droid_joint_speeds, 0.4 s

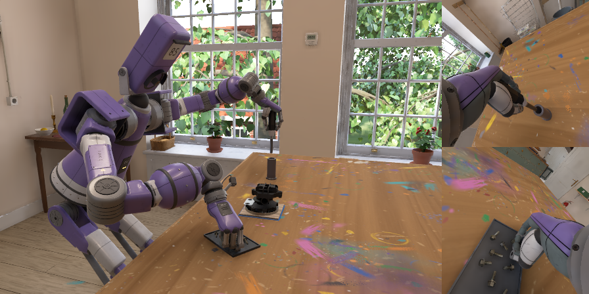R joints 85 47 -65 113 28 -100 95, 536 -228 758, 0 1 -100, 75 -66 0, 0, tips 18 40 105, 19 54 107, 7 45 63, -10 43 56. L joints 130 81 -76 111 65 -91 53, 503 429 991, -2 5 -100, -87 -49 0, 22, tips 15 -27 124, 24 -64 125, 7 -63 126, -10 -43 56. Torso joints 309. Base. Camera 816 -1068 1256, -34 91 -22, 94 34 -1

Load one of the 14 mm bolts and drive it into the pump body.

[-0.01, 0.06, 0.21, 0.17, 0.20, 0.14, 0.03, 1.00, 0.000, 0.000, 0.000, 0.001, -0.004, -0.002, 0.000, 0.000, 0.000, 0.000, 0.000, 0.000, 0.15, -0.25, 0.18, -0.20, 0.31, -0.21, -0.10, 0.93, 0.000, 0.000, 0.000, 0.000, 0.000, 0.000, 0.000, 0.000, 0.000, 0.000, 0.000, 0.000, 0.000, 0.000, 0.000, 0.000]
